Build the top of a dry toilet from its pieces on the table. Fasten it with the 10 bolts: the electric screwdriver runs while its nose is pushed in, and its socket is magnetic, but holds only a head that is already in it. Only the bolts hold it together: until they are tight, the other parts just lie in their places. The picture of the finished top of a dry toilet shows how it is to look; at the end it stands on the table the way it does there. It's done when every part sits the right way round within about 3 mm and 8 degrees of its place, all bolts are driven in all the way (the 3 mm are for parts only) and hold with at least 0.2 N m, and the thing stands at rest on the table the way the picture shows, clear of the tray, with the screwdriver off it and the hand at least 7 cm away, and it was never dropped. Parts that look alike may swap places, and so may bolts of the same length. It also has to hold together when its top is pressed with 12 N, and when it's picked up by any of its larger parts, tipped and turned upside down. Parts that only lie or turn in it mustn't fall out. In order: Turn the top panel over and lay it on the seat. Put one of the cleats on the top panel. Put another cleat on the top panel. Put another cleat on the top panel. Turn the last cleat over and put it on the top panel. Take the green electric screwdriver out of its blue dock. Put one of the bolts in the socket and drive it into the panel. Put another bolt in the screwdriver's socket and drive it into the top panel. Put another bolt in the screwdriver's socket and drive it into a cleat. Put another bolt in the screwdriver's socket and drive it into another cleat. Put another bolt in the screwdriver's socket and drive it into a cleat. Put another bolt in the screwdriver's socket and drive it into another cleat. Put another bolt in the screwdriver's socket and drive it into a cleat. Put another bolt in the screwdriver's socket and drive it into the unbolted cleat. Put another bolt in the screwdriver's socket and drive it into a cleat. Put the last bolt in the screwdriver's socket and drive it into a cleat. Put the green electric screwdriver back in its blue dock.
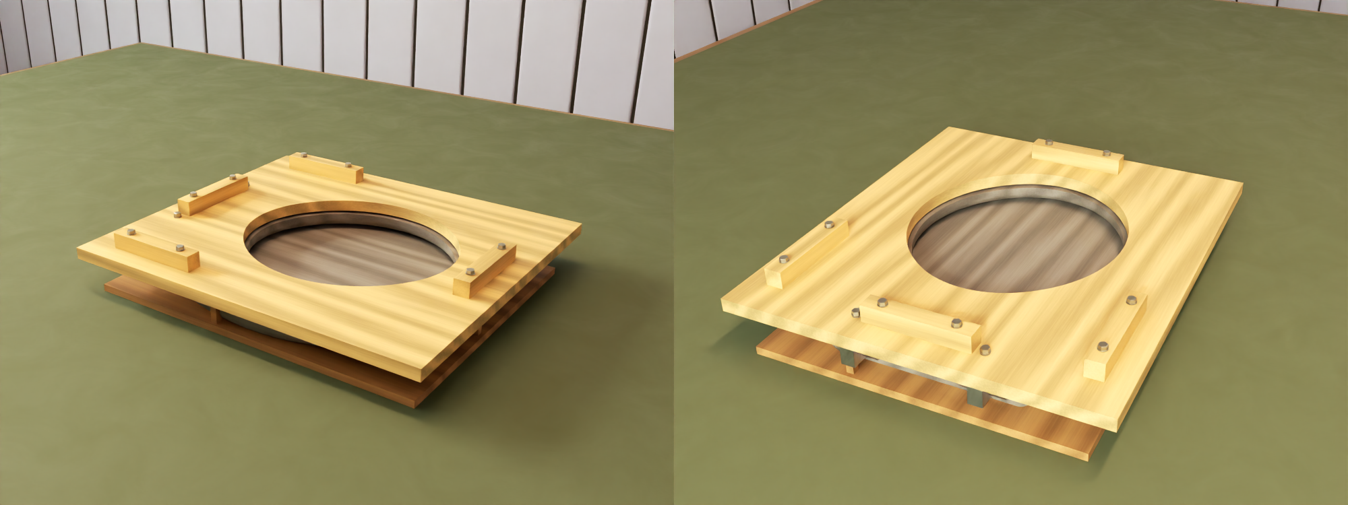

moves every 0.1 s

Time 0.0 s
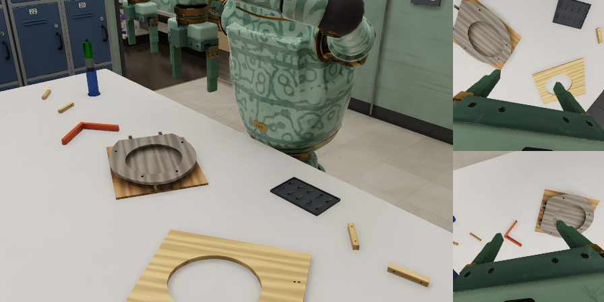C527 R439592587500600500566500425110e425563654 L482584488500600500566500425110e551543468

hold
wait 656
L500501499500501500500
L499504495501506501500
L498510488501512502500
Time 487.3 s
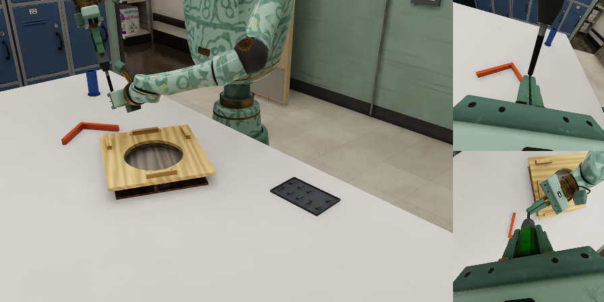C527 R407598593523594474530468410030e388563678 L414632584442544568576499565001e515585543

hold
R501500501
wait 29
R501499501
R502499502
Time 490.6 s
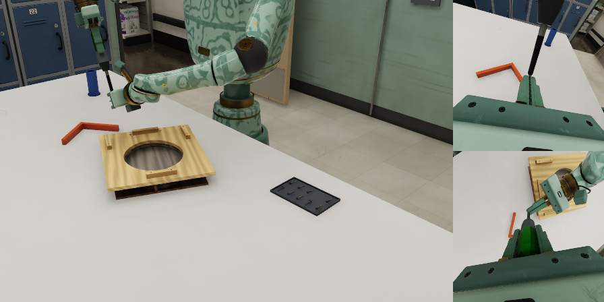C527 R407598593523594474530468410030e387561678 L414632584442544568576499565001e515585543

R501500502
R499500501
R499500499
R500499498
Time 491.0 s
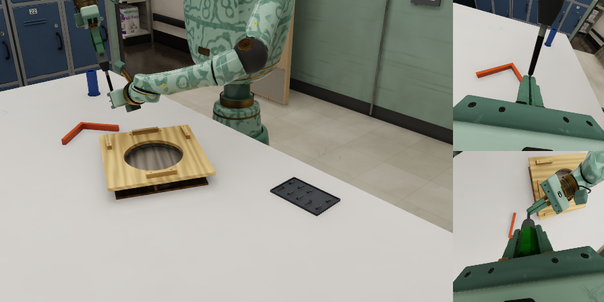C527 R406598593524594474530468410030e387561679 L414632584442544568576499565001e515585543

R502499499
R503499500
R502499501
R500500501
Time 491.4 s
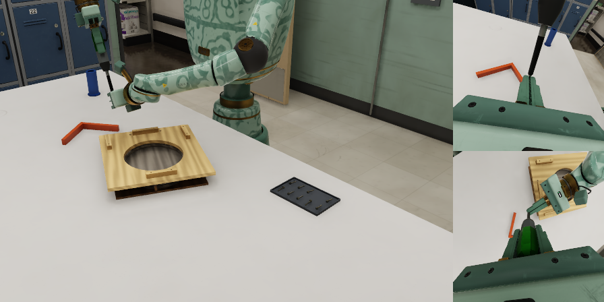C527 R407598593523594474530468410030e387561678 L414632584442544568576499565001e515585543

hold
hold
hold
hold
Re494482502
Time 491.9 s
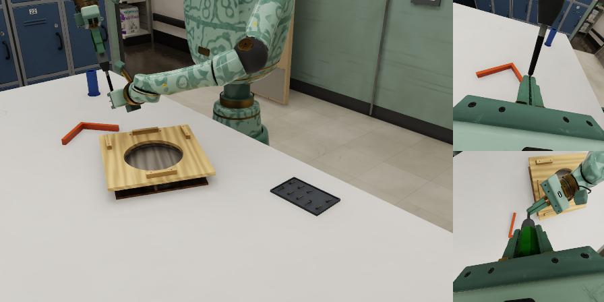C527 R407598593523594474530468410030e387561678 L414632584442544568576499565001e515585543

hold
hold
hold
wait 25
R502502500
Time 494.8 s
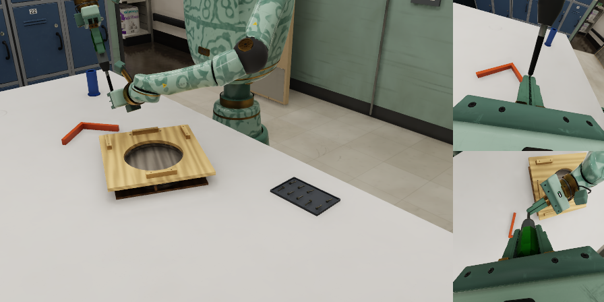C527 R407598593523594474530468410030e386556679 L414632584442544568576499565001e515585543

R502504499
R503506499
R502506498
R502505499
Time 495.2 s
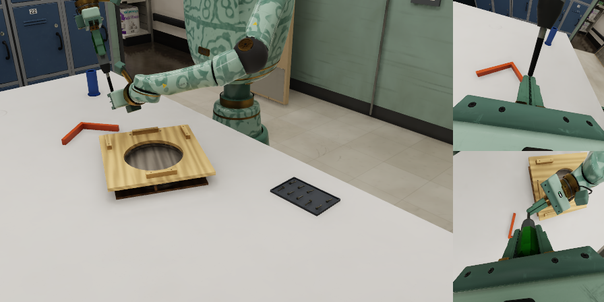C527 R407599592523594474530468410030e386557679 L414633584442545568576499565001e515585543

hold
R501501500
R501500501
R500499501
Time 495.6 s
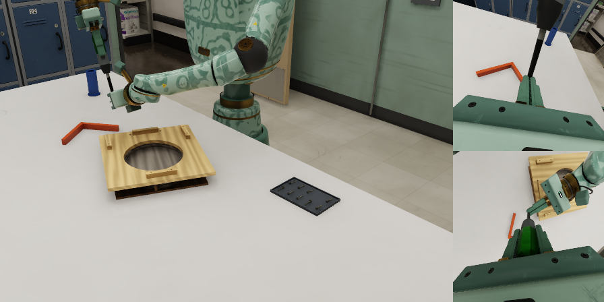C527 R407599592523594474530468410030e386557678 L414633584442545568576499565001e515585543

R500498501
R500497501
hold
hold
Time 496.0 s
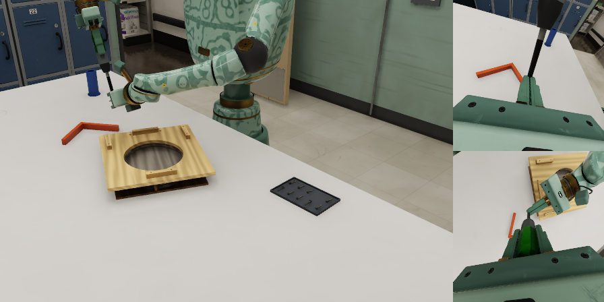C527 R407599593523594474530468410030e386557679 L414632584442544568576499565001e515585543

hold
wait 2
Re496485500
hold
hold
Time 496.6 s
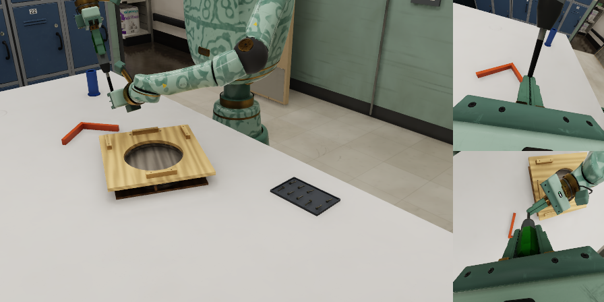C527 R407599593523594474530468410030e385553679 L414632584442544568576499565001e515585543

hold
hold
hold
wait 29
L500500500500500500514
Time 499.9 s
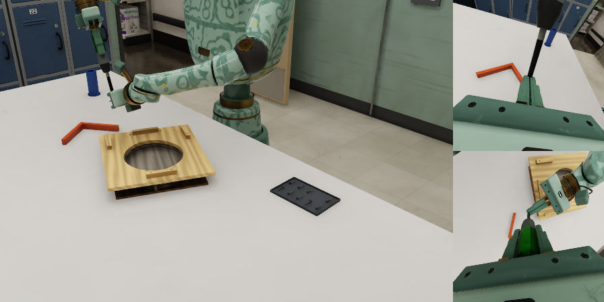C527 R407599593523594474530468410030e385553679 L414632584442544568576499565006e515585543

L500500500500500500509
hold
hold
hold
R500497501 L502499499
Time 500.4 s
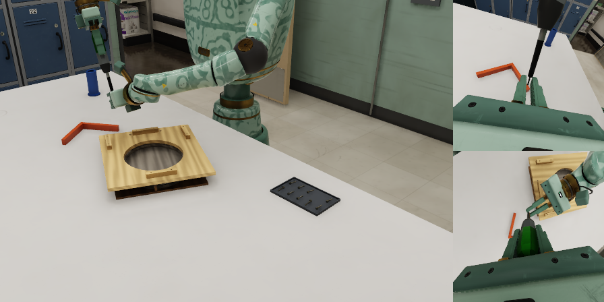C527 R407599593523594474530468410030e385553679 L414632584442544568576499565010e515585543

R500495501 L504497497
R499493502 L507494493
R499492502 L510492489
R499492502 L510493489
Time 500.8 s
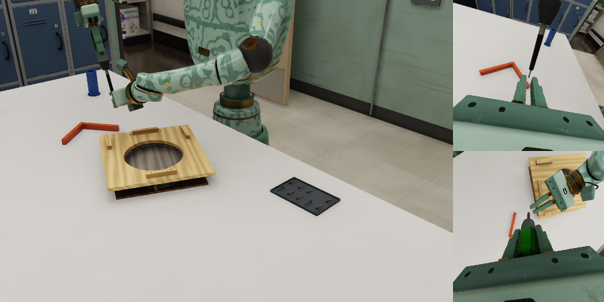C527 R407597593523594474530468410030e385552679 L417630581442544568576499566010e518584541

R499493502 L507494492
L504497496
hold
hold
R501498500 L500499500
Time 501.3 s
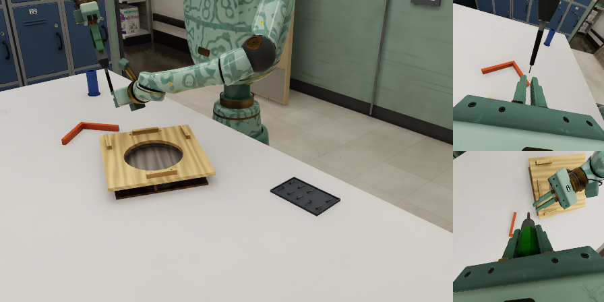C527 R406595594523594474530468410030e384551680 L418629579442544568576499565010e520583539

hold
hold
hold
hold
B500501502
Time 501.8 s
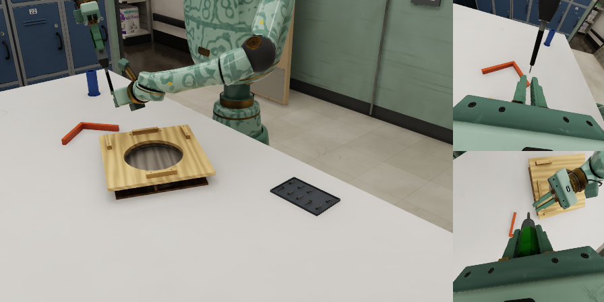C527 R406595593523594474530468410030e384551680 L418629579442544568576499565010e520583539

B501507512
B503516527
B505526543
R503499497 B506534556
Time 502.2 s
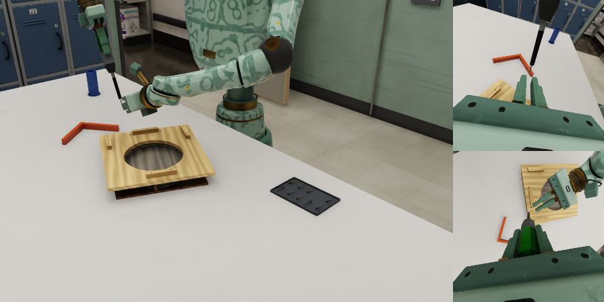C527 R416595578526594476538468413030e386551666 L429629564436544562569499572010e531583535

B506539566
B506543572
B507544573
B507543570
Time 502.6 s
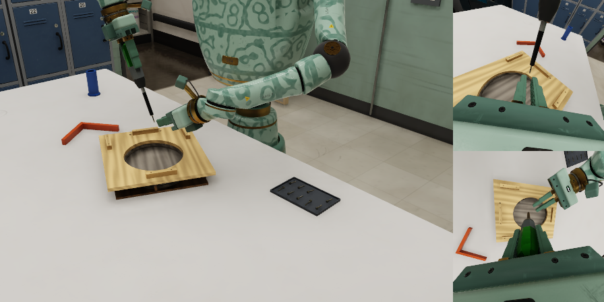C527 R444595545530594482555468423030e396551626 L460629535424544548553499585010e564583527

B506538563
L500499502 B505532553
B504523539
B503514523
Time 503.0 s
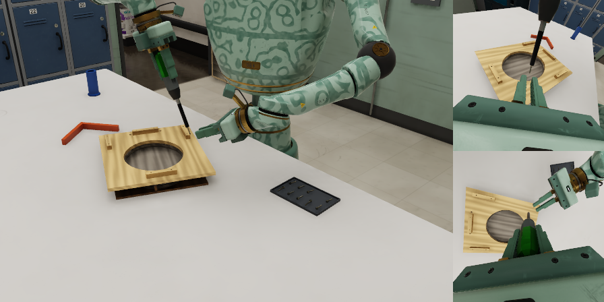C527 R466595527531594487565468431030e409551598 L483629519418544537541499591010e590583526

hold
hold
hold
hold
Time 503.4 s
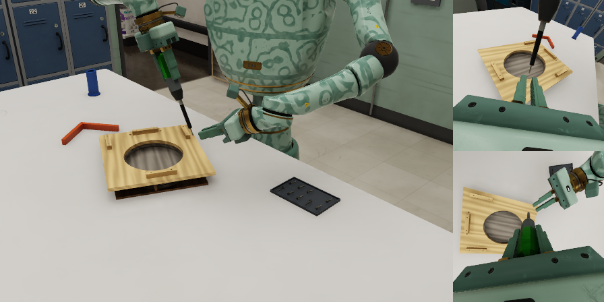C527 R467595526532594486565468431030e410551595 L484629518418544537541499591010e593583526

hold
hold
hold
hold
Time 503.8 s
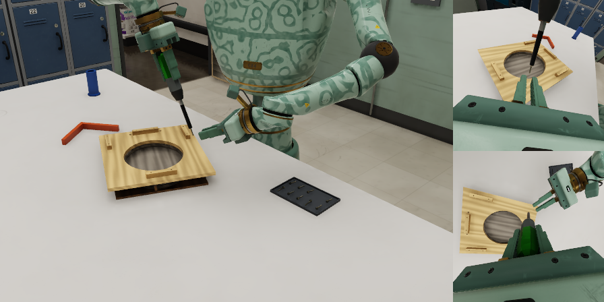C527 R467595526532594486565468431030e410551595 L484629518418544537541499591010e593583526

hold
hold
hold
hold
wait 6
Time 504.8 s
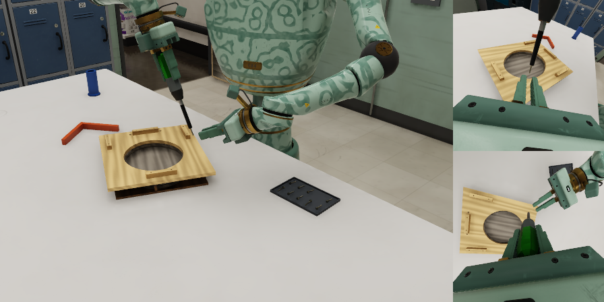C527 R467595526532594486565468431030e410551595 L484629518418544537541499591010e592583526

hold
hold
hold
hold
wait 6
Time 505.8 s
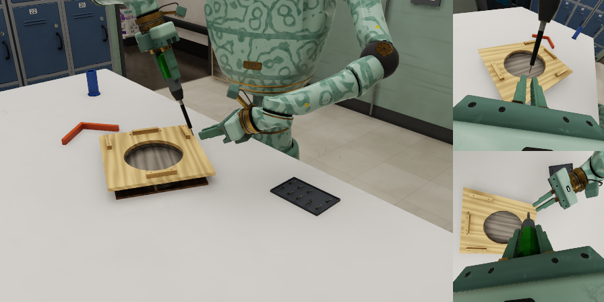C527 R467595526532594486565468431030e410551595 L484629518418544537541499591010e592583526

hold
hold
hold
hold
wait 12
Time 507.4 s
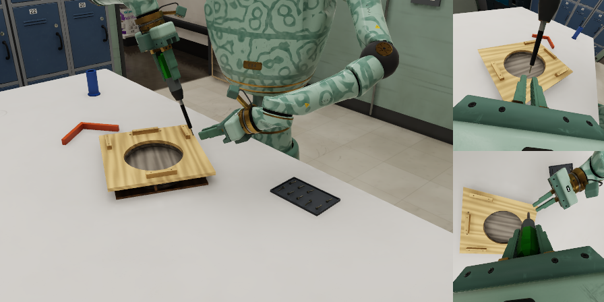C527 R467595526532594486565468431030e410551595 L484629518418544537541499591010e592583526

hold
hold
hold
hold
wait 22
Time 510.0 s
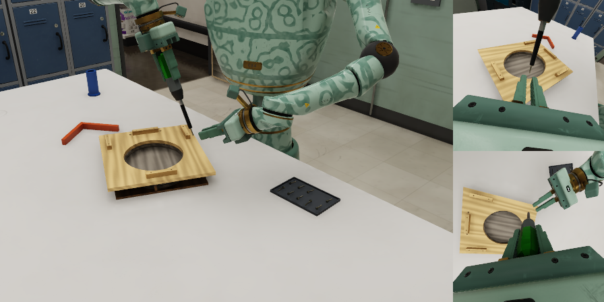C527 R467595526532594486565468431030e410551595 L484629518418544537541499591010e592583526

hold
hold
hold
hold
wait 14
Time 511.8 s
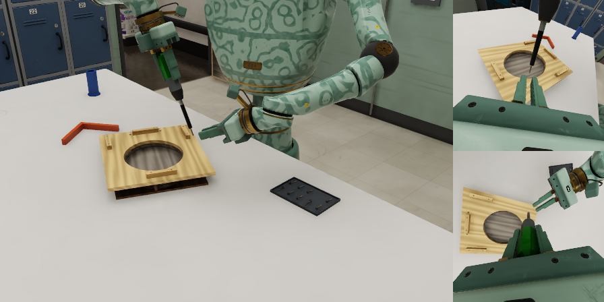C527 R467595526532594486565468431030e410551595 L484629518418544537541499591010e592583526

hold
hold
hold
hold
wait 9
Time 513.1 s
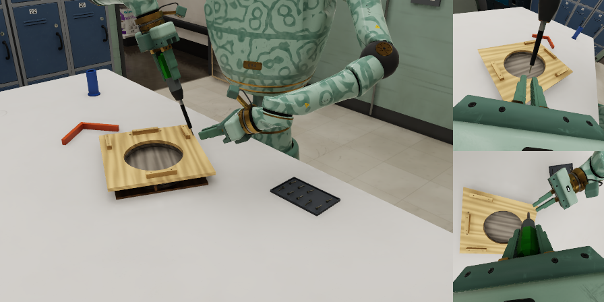C527 R467595526532594486565468431030e410551595 L484629518418544537541499591010e592583526

hold
hold
hold
hold
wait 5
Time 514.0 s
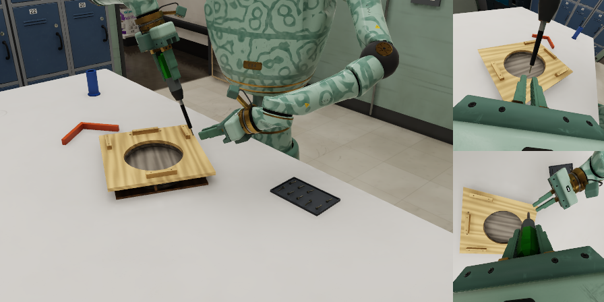C527 R467595526532594486565468431030e410551595 L484629518418544537541499591010e592583526

hold
hold
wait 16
R499499503500499501500 L501500500499500500500
R498500507500498502500 L503501499497501500500
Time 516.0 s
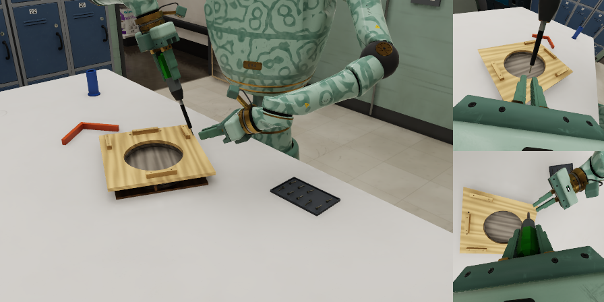C527 R467596527531594487566468431030e410551595 L484629518418544537541500591010e593583526

R495501515500496503500 L507503498494503499500
R491503523500493505500 L511504496490505498500
R488505531500489507500 L514506494487507497500
R486506536500487509500 L515507493484508497500
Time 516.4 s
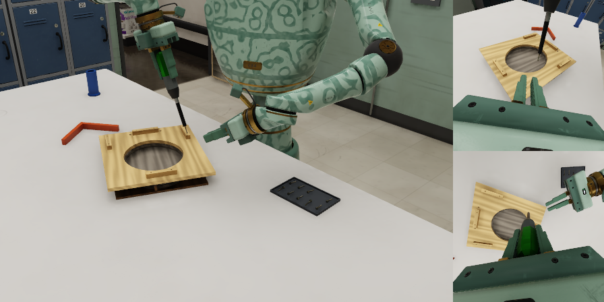C527 R463597535526596489574473438030e407550600 L488631516422551536547510588010e594581525

R485506540501487510500 L517509492484509497500
R485506541502487510500 L518509491484510497500
R485506542502486510500 L518508491484510497500
R485506541503485509500 L518507491484510496500
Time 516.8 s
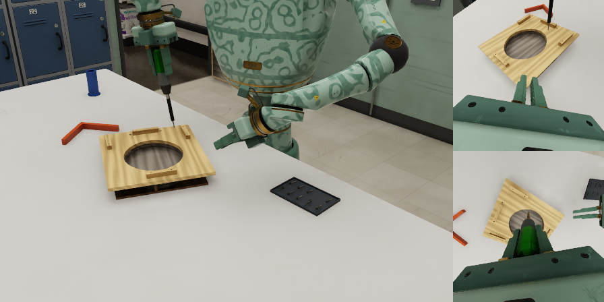C527 R457600552513599494587485454030e402549610 L495635512428562533559528576010e597579523

R486507540503486509500 L518507492484511496500
R487508537503488508500 L519508491485512496500
R489511530503490507500 L519507490485512496500
R492515522502492505500 L519507490485512496500
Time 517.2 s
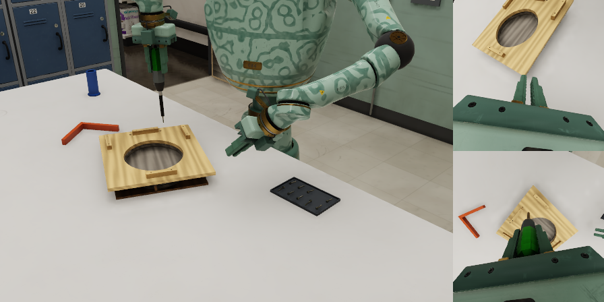C527 R452604567503600499595497470030e399548619 L503638509437572529572539558010e600576522

R495516514501495503500 L519507491486512495500
R498515507501498501500 L520507491487513495500
R499511503 L520506491487513495500
R500506501 L520506490488514495500
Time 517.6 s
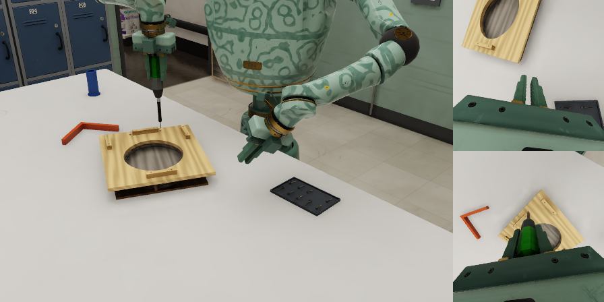C527 R451610570500600501597500474030e399551621 L510640505445580525582544538010e602574521

R500502500 L520506490488514495500
L520506490488514495500
L520506491488514494500
L520506491489515494500
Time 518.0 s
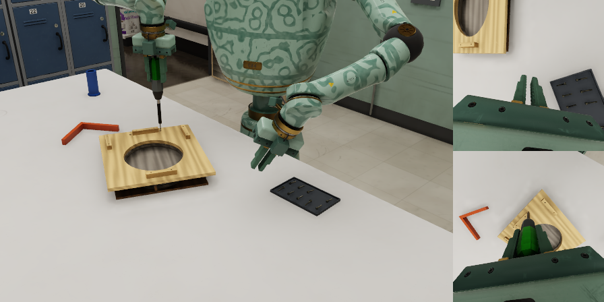C527 R450612570500600501597500474030e399552622 L518643501456587520590542513010e603572521

L520505491490515494500
L520505490490515494500
L520504490490515493500
L520504490491516493500
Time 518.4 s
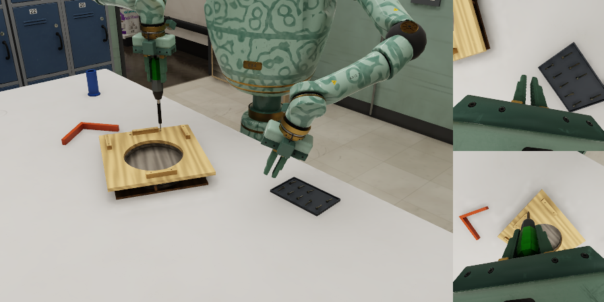C527 R451612570500600501597500474030e399552622 L527646496469594514593533484010e604570520

L520504490492516493500
L521504490492516493500
L521504490492516492500
L520504491493516492500
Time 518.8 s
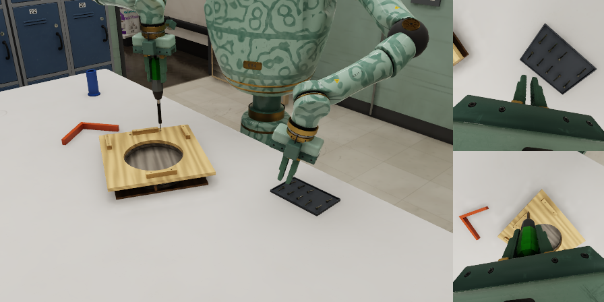C527 R451612570500600501597500474030e399552622 L536648492481598509589521459010e605569520

L520504491494516492500
L520503490494517492500
L519504491495516492500e499495497
L517507492496514493500
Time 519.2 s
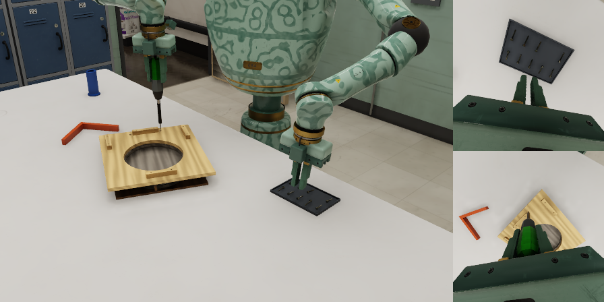C527 R451612570500600501597500474030e399552621 L544650488494600503578507438010e605568519

L514511494497510494500
L509514496498507496500
L505514498
L502511500499501500500
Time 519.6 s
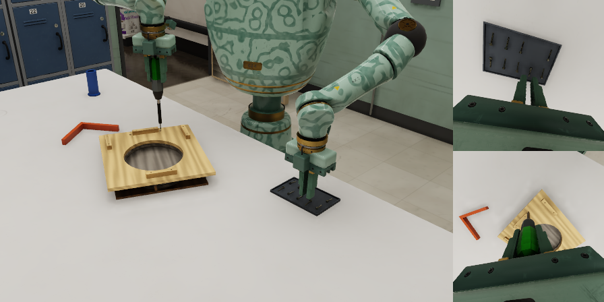C527 R451612570500600501597500474030e399552621 L548654486500600501571501429010e603569519

L500507500499500500500
hold
hold
hold
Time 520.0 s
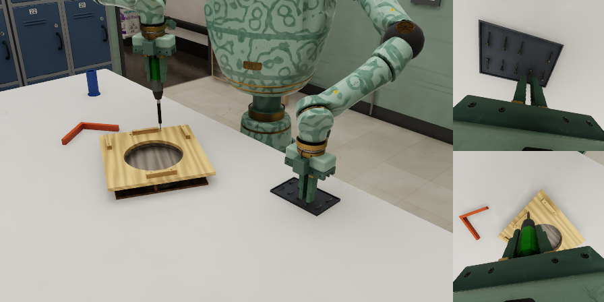C527 R451612570500600501597500474030e399552621 L548657486500600500571500429010e603570520

hold
hold
hold
hold
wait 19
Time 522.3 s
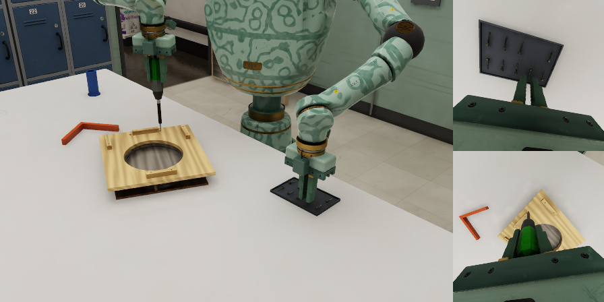C527 R451612570500600501597500474030e399552621 L548657486500600500571500429010e603570520

hold
hold
hold
hold
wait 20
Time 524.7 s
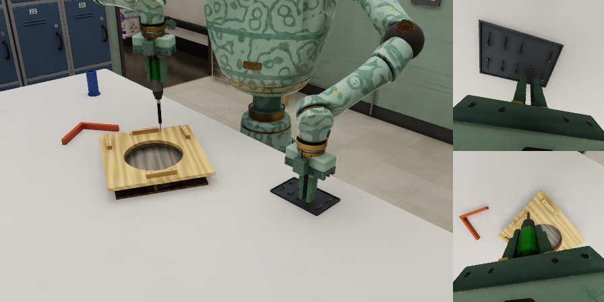C527 R451612570500600501597500474030e399552621 L548657486500600500571500429010e603570520

hold
hold
hold
hold
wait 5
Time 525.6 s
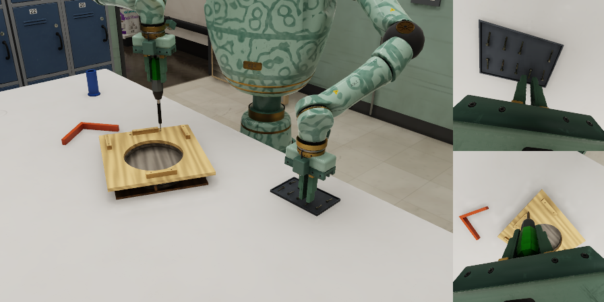C527 R451612570500600501597500474030e399552621 L548657486500600500571500429010e603570520

hold
hold
hold
hold
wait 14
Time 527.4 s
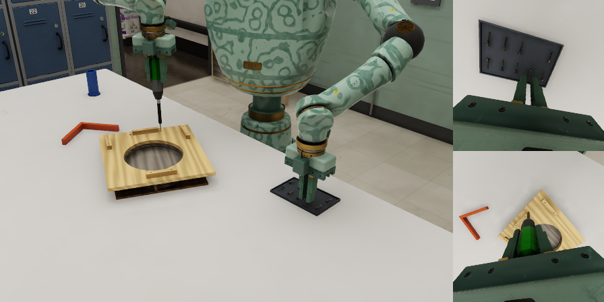C527 R451612570500600501597500474030e399552621 L548657486500600500571500429010e603570520

hold
hold
hold
hold
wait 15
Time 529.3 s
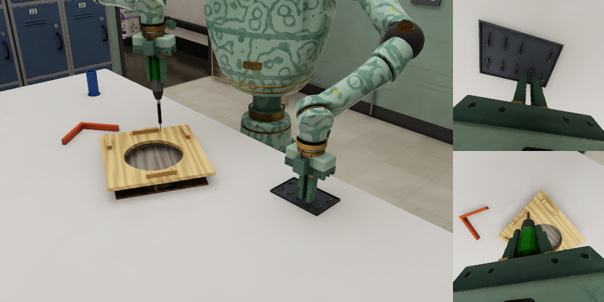C527 R451612570500600501597500474030e399552621 L548657486500600500571500429010e603570520

hold
hold
hold
hold
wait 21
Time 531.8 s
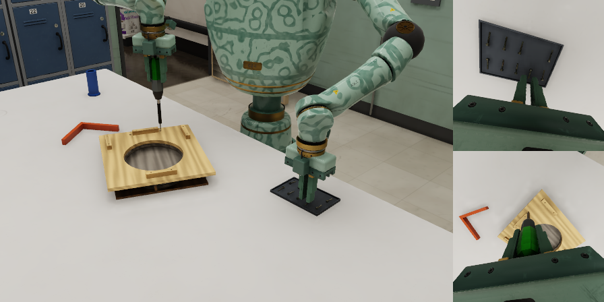C527 R451612570500600501597500474030e399552621 L548657486500600500571500429010e603570520

hold
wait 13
R500500500 L502501501
R500501500 L503502503
R500501500 L503503503
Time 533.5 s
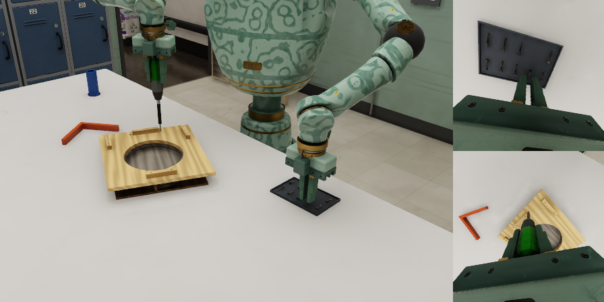C527 R450612570500600501596500474030e399552621 L548657486500600500571500429010e603570520

R500501500 L502504502
R500501501 L501504500
R500501501 L500504500
L500504500
